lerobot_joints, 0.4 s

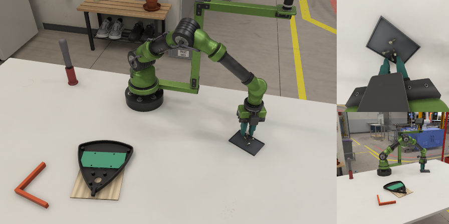R joints -54 46 31 92 -45 59 64, 118 455 20, 1 0 -100, 29 -96 0, 22. Camera 1006 356 878, -72 -18 -67, -24 97 0
{"j1.pos": -53.7, "j2.pos": 45.6, "j3.pos": 31.2, "j4.pos": 92.0, "j5.pos": -45.1, "j6.pos": 58.8, "j7.pos": 63.8, "grip.pos": 23}

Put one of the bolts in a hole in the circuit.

{"j1.pos": -53.9, "j2.pos": 45.6, "j3.pos": 31.1, "j4.pos": 92.1, "j5.pos": -45.1, "j6.pos": 58.7, "j7.pos": 64.0, "grip.pos": 17}
